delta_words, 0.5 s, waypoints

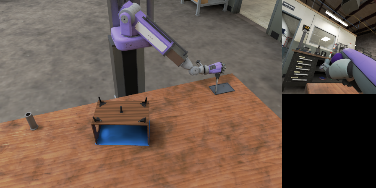R 570 953 1403, 78 54 31, 62 -73 -28, 0, tips 36 65 102, 19 31 74, 6 29 74, -8 26 69, -20 27 68. Base. Camera 1031, -2 64 77, 100 3 0

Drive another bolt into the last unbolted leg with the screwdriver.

R left 2 down 1 near 9 tipaway 0t498503498i501499494m499500498r500503483l503501485 B500500500
